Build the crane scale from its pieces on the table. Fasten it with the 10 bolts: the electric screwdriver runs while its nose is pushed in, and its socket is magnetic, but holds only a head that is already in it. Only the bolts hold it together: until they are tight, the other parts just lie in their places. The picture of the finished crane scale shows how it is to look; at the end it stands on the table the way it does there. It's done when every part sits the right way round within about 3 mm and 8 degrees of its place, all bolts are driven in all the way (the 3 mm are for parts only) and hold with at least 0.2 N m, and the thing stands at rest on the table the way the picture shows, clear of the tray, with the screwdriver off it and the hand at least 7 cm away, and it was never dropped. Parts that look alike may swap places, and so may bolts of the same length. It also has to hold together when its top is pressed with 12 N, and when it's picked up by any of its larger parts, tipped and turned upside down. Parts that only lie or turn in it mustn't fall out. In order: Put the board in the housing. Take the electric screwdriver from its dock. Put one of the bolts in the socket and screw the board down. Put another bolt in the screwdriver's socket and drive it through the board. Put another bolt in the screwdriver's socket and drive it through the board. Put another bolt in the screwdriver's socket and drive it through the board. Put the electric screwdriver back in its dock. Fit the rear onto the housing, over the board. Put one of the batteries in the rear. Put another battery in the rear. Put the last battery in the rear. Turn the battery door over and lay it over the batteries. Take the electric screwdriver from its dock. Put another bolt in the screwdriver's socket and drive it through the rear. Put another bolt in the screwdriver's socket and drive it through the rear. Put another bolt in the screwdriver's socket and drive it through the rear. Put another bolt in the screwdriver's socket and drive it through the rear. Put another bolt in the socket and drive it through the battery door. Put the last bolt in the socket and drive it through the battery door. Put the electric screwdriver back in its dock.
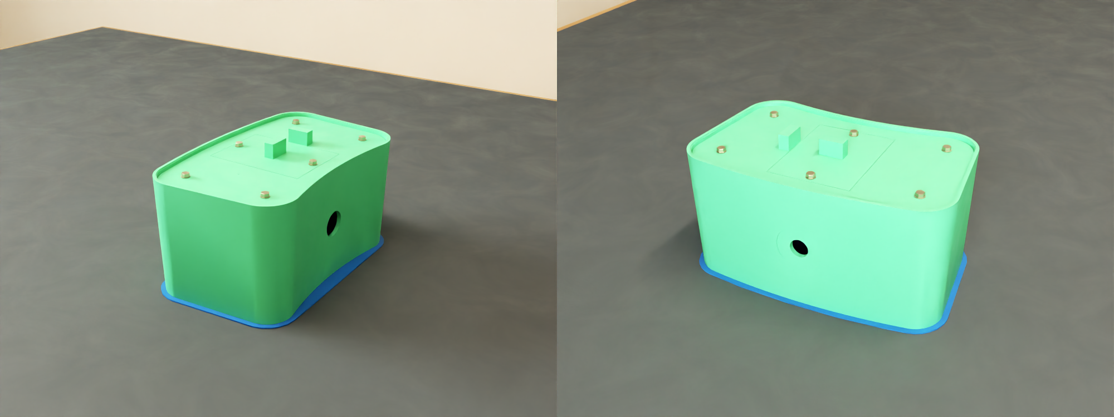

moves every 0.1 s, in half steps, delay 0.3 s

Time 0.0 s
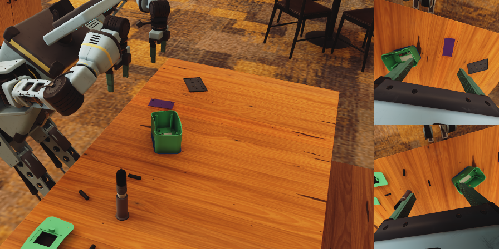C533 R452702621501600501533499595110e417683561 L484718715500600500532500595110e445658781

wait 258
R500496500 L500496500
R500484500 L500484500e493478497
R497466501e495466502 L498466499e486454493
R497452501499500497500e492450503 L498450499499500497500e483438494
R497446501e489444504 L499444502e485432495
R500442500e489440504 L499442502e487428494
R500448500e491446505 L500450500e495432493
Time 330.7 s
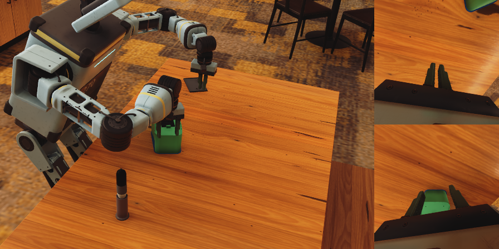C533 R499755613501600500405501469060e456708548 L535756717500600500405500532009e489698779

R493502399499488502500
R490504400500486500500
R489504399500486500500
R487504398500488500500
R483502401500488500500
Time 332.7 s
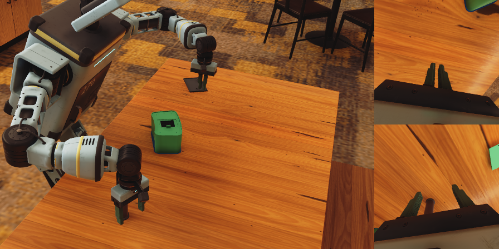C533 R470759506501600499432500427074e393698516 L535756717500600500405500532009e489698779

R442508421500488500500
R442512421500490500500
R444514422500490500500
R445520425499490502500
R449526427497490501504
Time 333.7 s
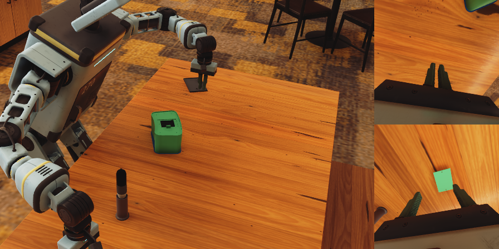C533 R440769465501600500448500415078e384698516 L535756717500600500405500532009e489698779

R495542493
R497526501
R500506500
hold
hold
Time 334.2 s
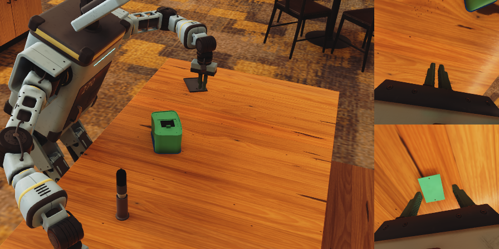C533 R437782460501600500450500413075e389701516 L535756717500600500405500532009e489697779

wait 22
R500504504
R501512512
R501520516
R501524516501502498500
R501524512
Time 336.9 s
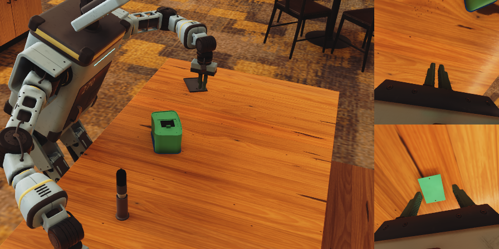C533 R437783461501600499450500413075e389701516 L535756717500600500405500532009e489697779

R500520504
R501514503
hold
hold
R500500500500500500475
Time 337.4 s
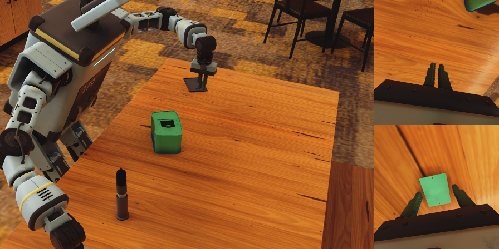C533 R437788464502600500449501414075e389703516 L535756717500600500405500532009e489697779

hold
hold
hold
hold
hold
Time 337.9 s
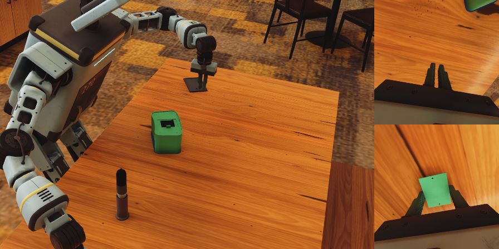C533 R437788464501600500449501414058e389703516 L535756717500600500405500532009e489697779

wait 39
R502486501 L496494489496504500500
R504466502 L492486471489512504505
R516452517504504500500 L489474450480522506500
R537448542510508498500 L485462430468532507500
R555450562515514496500 L482456418457540506500
R561454572520516496500 L480454413451546505500
R564458575522518495500 L480456413448548502500
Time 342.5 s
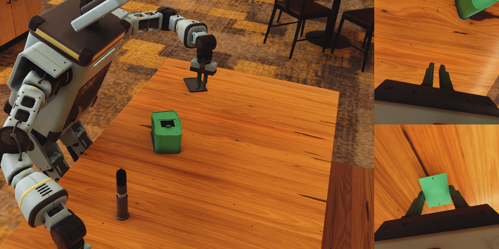C533 R440781466502600502448503415058e386700516 L533751709496599489410502543014e490697777

R564460575522520495500 L480456417444546495505
R563462577524520496500 L480456422442544492500e501510498
R565462578526520497500 L481454424442540487500
R565464578529520499500 L484454423441538485500
R562462579529522499500 L483454425440534482500
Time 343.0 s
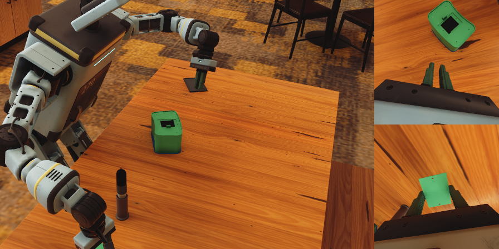C533 R456769486508598519435520427058e389698516 L528739686483584449435530570019e492700776

R561462581531522500500 L483452425439530479500
R559460584531522500500 L480448426437526474500
R557462585532522502500 L483448425438522472504
R552460585534522503500 L485448422438518472500e513552464
R550460586533520505500e520500501 L483452421441514474500
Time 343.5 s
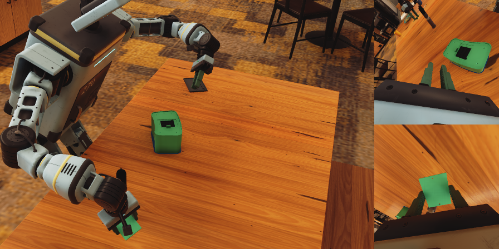C533 R473759508515589543422538449058e396700516 L523726665472550418467575557019e493708772

R547458587535520506500 L479460423448508475500
R544456588535520506500 L478470430459504480500
R542458589536520508500 L478482434469502485500
R538458592536518508500 L480492444482500491503
R535458593536516508500 L485498457
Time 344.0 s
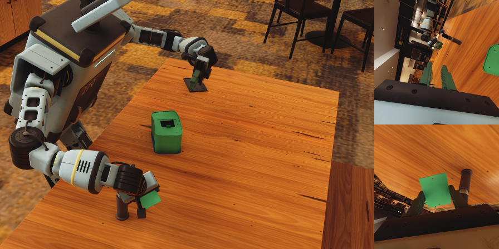C533 R487747532523573565413545480058e401701516 L518713644468510406494599512023e497724759

R531458593535514510500 L490498475498500499496e508498484
R528458594537512511500
R526458594537512511500
R521460595534510512500
R518458595532508511500 L500500500
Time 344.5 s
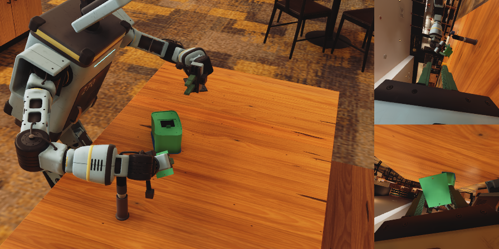C533 R497736557528551581408539508058e405704517 L514711632468501405500600500022e498728752

R518456595532508511500
R517458595531506513500e523508507
R516460592530506512500
R516462587526504510500
R515466585524502509500
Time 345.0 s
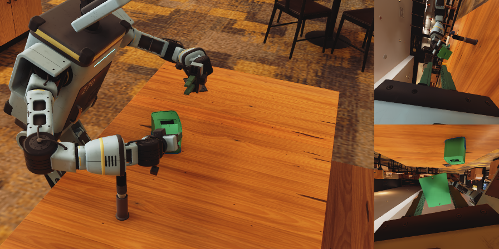C533 R502724583532526591406522526058e410707519 L514712632468501405500600501022e498728752

R516468581522502509500
R516474577521502508500
R518480573517502506500
R520484569513500504500
R518488560508500502500
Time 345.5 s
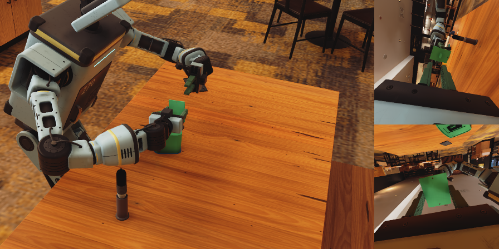C533 R507715607532507594405506532058e420712523 L514712632468501405500600501022e498728752

R513496546
R507500528
R501500512
hold
hold
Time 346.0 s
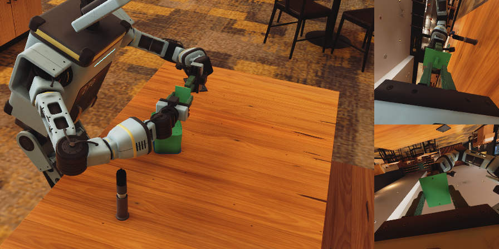C533 R511712623532500595405501532058e429715528 L514712632468501405500600501022e498728752

hold
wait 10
L496500489
L492502476
L487502467501500498500
L488500465
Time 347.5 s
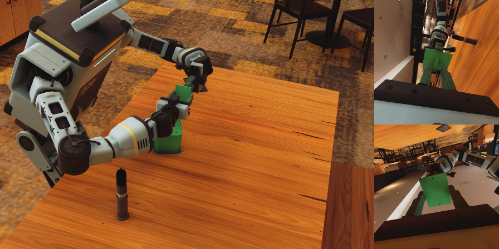C533 R511712624533500594406501533058e429715528 L514712632468501405500600501022e499728752

L490500471
L491502478
L494500488
hold
hold
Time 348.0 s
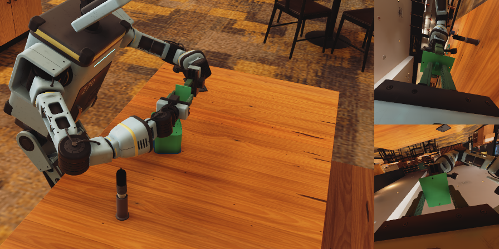C533 R511712624533500594406501533058e429715528 L511712624468501405501600501022e501728746

L500500500500500500478
hold
hold
hold
hold
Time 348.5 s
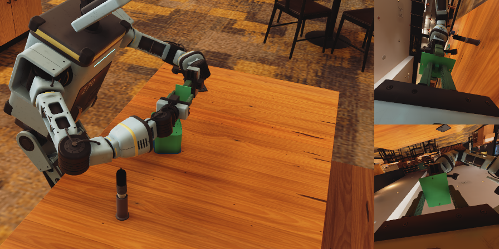C533 R511712624533500594406501533058e429715528 L511712623468501405501600501009e501728745

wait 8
R500500500500500500517
hold
hold
hold
hold
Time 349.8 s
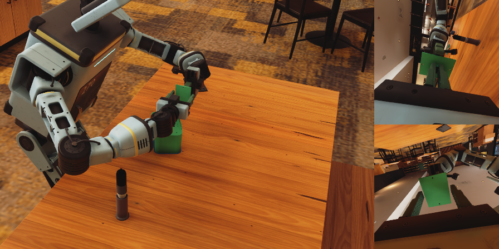C533 R511712624533500594406501533075e429714528 L511712623468501405501600501007e501728745

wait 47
R499500497 L502500501
R495500482 L506500516
R487500463 L510502534501500498500
R480502444495500496500 L511514552511500486500
R477504433487498489503 L506528561523502471500e496452558
R472508429473496474500 L496540558533506458500
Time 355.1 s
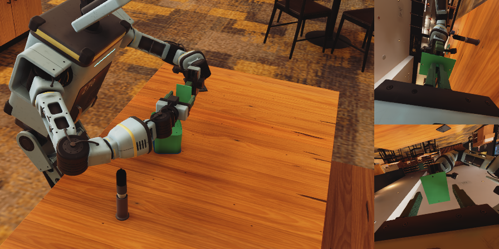C533 R510712620533500594406501533075e426714527 L512712627468502405501600501007e500728748

R469514430456494459493 L486552549540510448500
R467516435446490452500 L480556537545514444500
R464516441444486451500 L476556531547516445500
R464518445444480451500 L477554529548520447500
R465518448444476451496 L480552528548524450500e526454475
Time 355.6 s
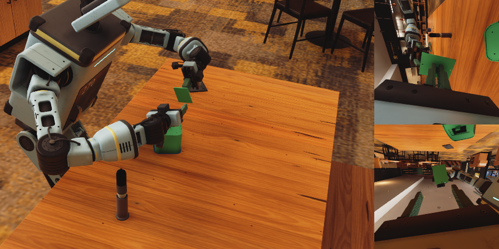C533 R502714601532521593410537523071e414707520 L510724640471543414541586529007e501714759

R464518450445472453500 L480550528549528453500
R464516451446468456500 L479550530552532456500
R465516452446464461500 L480548532552534461500
R467516453448460461496 L479548534553534463500
R467516453448454464500 L476550535555536469500e528472427
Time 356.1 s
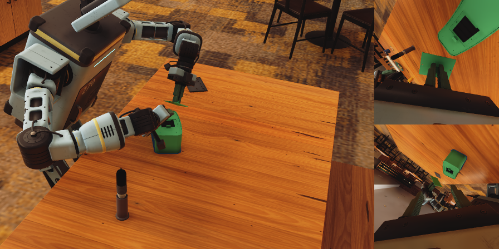C533 R492719587528553580437573474067e405700517 L504738648485585450581540543007e507702752

R466514450449452469500e488480497 L476552535555536473500
R464514450449448471500 L482558529545530480500
R464512451452446475496 L486564520533522487500
R464514451455444478500 L492558512518512495500
R464512450456440481500 L496542503
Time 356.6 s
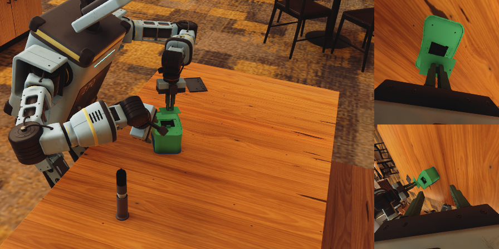C533 R483723573520579557484560422063e401695516 L498752657503600498597497522007e514697734

R463512447456438485500 L498522499
R463512444456436490496
R460512441458434495500 L500500500
R456514439461434499500
R455516436463438502500e474490499
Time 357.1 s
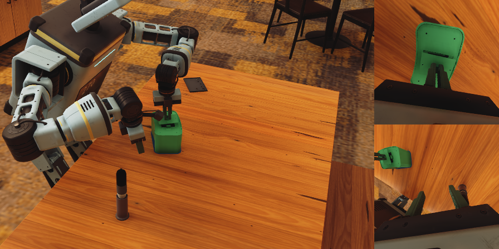C533 R473727559510595528541521411055e398693516 L497762659505600506598494517007e514702730

R456522439468444507500
R471530459480464506500
R489536486493486501503 L500500500
R500524500
R502508501500500500497
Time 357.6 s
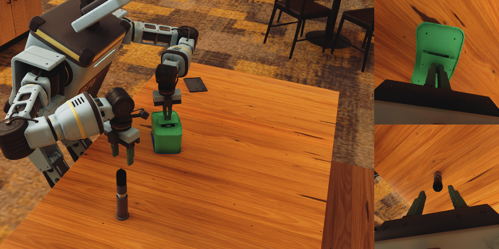C533 R462732544501600501581499441055e391692515 L497762659505600506598494517007e514702730

hold
hold
hold
hold
hold
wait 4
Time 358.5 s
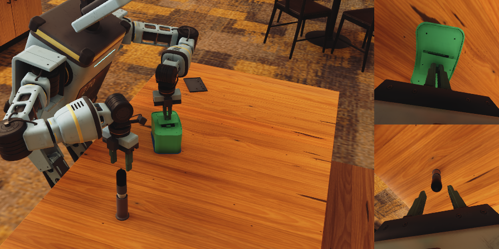C533 R462735543501600500581499442053e391693515 L497762659505600506598494517007e514702730

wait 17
R500502500
R498514499 L502506501
R496530498 L503514504501500498500
R496548498 L501518503
R498560499 L500516500
R500566500 L501514498
R500564500 L500510500
R500552500 L498504499
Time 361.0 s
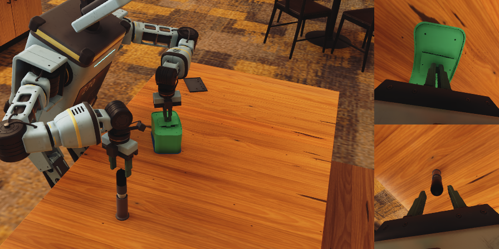C533 R462745543501600500581499442053e389695515 L497765659506600506598493517007e514703730

R500540500 L497504496
R502522501 L495504496499500502500
R501508498500500500460 L497506496494500504500
R501500498500500500460 L499508497491500505500
R500500500500500500460 L499508497493500505500
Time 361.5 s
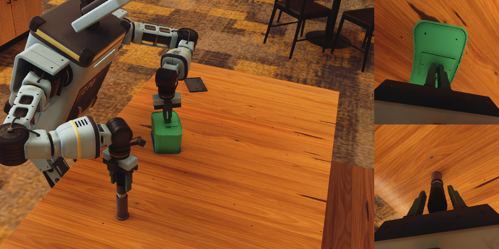C533 R462758543501600500581499442053e389698516 L497766659506600506598494517007e514704730

R500500500500500500466 L501508498496500505500
L500506500
hold
L500504500501498498500
hold
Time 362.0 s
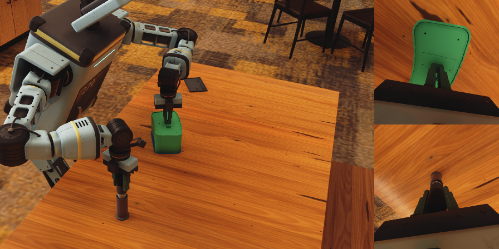C533 R462758543501600499581499442033e389698516 L497767659501600500599499517007e513706734

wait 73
L500504500501500498514
R499486502 L500504500501500498508
R500464500
R501440498
R501428498
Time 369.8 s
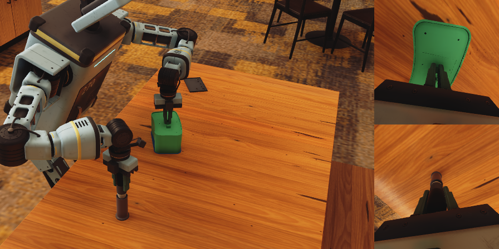C533 R462757543501600500581499442033e389698516 L497767659502600500598498517014e513706734

R502424501e504478500
R502424501
R502422501 L500488500
R499424502 L500468500
R503426508500498500500 L508450511
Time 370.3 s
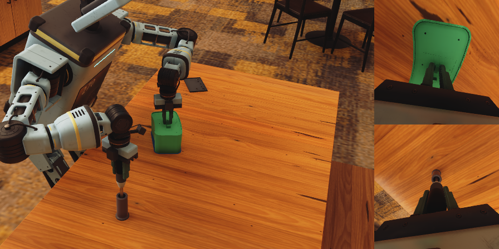C533 R462740543501600500581499442033e390693515 L497767659502600501598498517015e512705734

R510432520500492500500 L513444528
R524452547500480500500e555486502 L523456553
R539474576500466500500 L534478576e480478583
R545488591500454500500 L541492591499500502500
R548490594500446500500e592486520 L543494594
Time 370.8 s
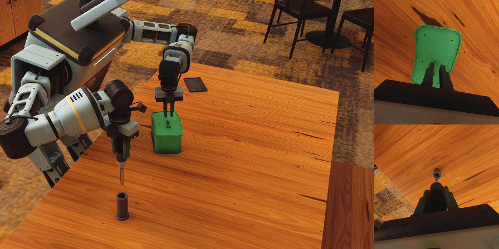C533 R463721546501600500584499445033e398689516 L499757663503600500598497517015e512699741

R547496591500442500500e590474526 L539502594
R548494590500440500500e585466532 L540502592502500501500
R545494591502438501500 L540502592
R547490591501434498500e585476545 L543500594500500500500
R546500593500432500500e583474549 L541508595
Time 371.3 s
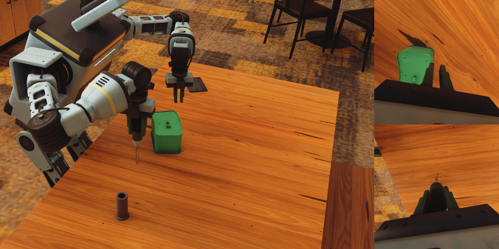C533 R476719571501600500600499490033e423685522 L510756688501600500598499517015e500696766

R549492592500432500500 L542500593
R547492591500432500500e579486562 L541500591
R545494591501432498500 L542500592
R546496589501434498500 L541500591
R548496590502436501500 L541500591
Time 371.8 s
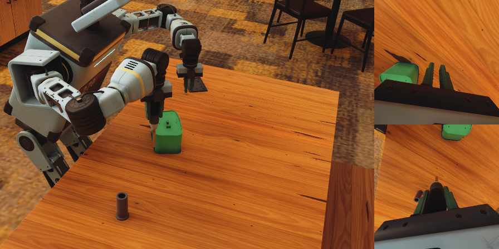C533 R489717596500600500586500551033e446679537 L521756713501600500599499517015e484694783

R547494591500440500500e555476580 L542500592500500500500
R546494589500444500500e545466582 L542502593
R543494585501450498500 L537500589
R541496580501456498500 L534500581
R535498566500466500500 L528502567
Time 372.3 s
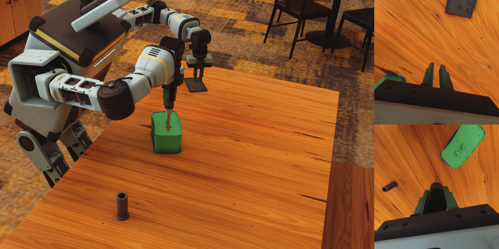C533 R501716621500600500542500591033e463675558 L533756738501600500599499517015e474692790

R528494549501478498500 L523498549500500500500
R516496528501488498500 L514498527
hold
R500498500 L500500500
hold
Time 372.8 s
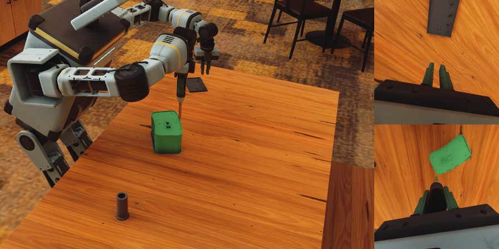C533 R510716639501600500511500599033e469674575 L541756757500600499599500517015e472691791

hold
hold
hold
B498503500
B494509500
B488516500
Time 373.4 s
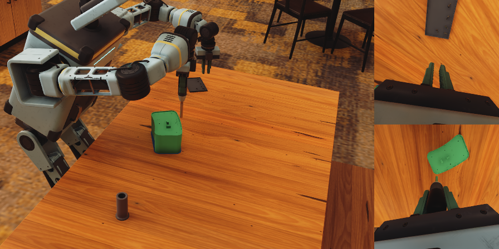C533 R511716639501600500510500600033e469674575 L541756757500600500599500517015e472691791

B483523500
B479528500
B477531500
B477532500
B479531500
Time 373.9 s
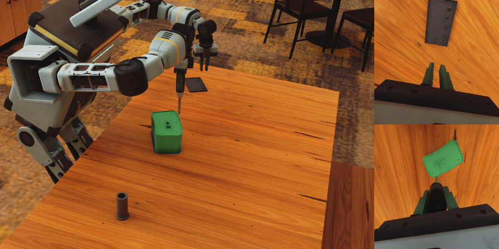C533 R507716650501600501510499600033e466674586 L537756768500600500599500517015e468691803

B481527500
B484521500
B489514500
B495507500
hold
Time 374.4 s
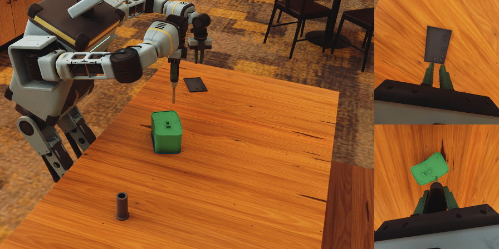C533 R502716669501600500510500600033e460674604 L532756787501600499599500517015e463691821

hold
hold
hold
hold
hold
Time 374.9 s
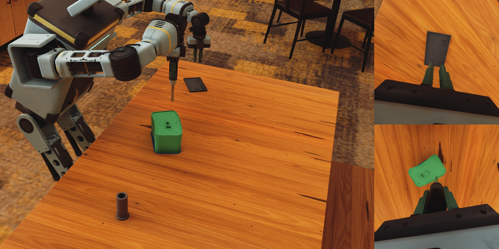C533 R501716670501600501510499600033e460674606 L531756788500600500599500517015e462691823

hold
hold
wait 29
R498502499 L503508499
R496508500 L505522498500502500500
R496514500 L508538497500506500503
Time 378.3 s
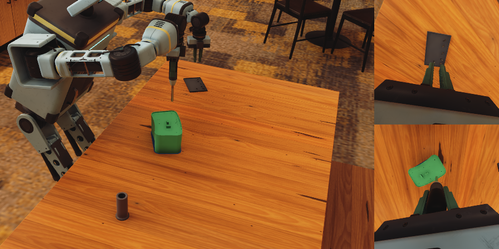C533 R501716671501600500510500600033e460674606 L531756788501600500599500517015e462691823

R497514501 L511552496500512500500
R497508501 L513560495500518500493
R497502501 L513560495500520500500
L513558495500520500492
L513558495500520500500
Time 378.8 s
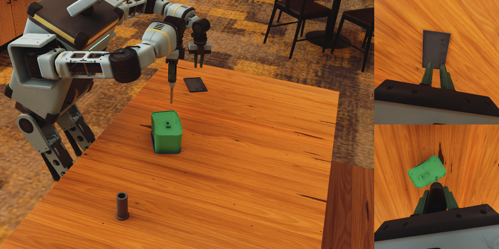C533 R500719671501600500510500600033e460676606 L534767788500600499600500508017e466694820

L511552496500514500500
L508540497501508498500
L505522498501506498500
L500508500
L500500500500500500500
